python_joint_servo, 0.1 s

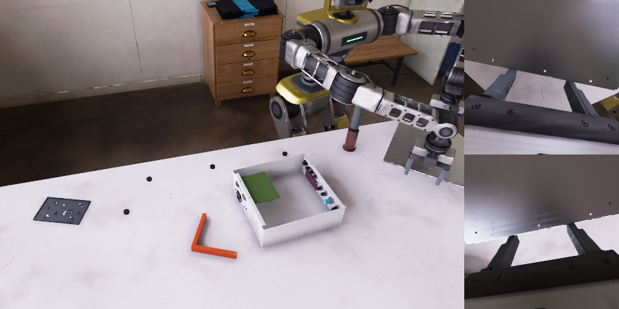R joints 91 8 -106 51 -76 77 -80, 564 -63 848, -4 6 -100, 86 50 -1, 84. L joints 95 48 -108 109 -91 72 1, 423 183 848, 3 -6 -100, -86 -50 1, 84. Torso joints 361. Base. Camera 1049 -1041 1710, -66 38 -65, 50 87 0
right.servo_j([1.583, 0.142, -1.855, 0.887, -1.319, 1.352, -1.389])
right.gripper.move(0.084)
left.servo_j([1.667, 0.834, -1.888, 1.905, -1.585, 1.253, 0.020])
left.gripper.move(0.084)
torso.move(0.361)
base.move(0.000, 0.000, 0.000)

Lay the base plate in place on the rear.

right.servo_j([1.615, 0.141, -1.825, 0.907, -1.282, 1.385, -1.378])
left.servo_j([1.704, 0.840, -1.849, 1.921, -1.550, 1.268, 0.027])
